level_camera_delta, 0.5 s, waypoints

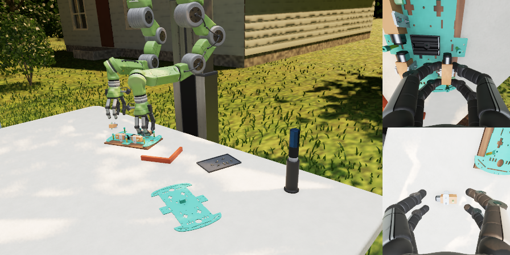R -420 475 1615, -2 100 -9, -25 -9 -96, 76, tips 18 -46 147, 18 46 146, -18 46 147, -18 -46 146. L -239 513 1424, 8 100 -3, 40 0 92, 14, tips 18 15 145, 18 -14 145, -18 -12 146, -18 12 146. Base. Camera 550, -2 33 94, 100 5 0

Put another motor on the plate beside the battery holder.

R500500500500500500499t500500500i500500500m500500500r500500500 L500500500500500500506t500504500i500496500m500496500r500504500 B500500500
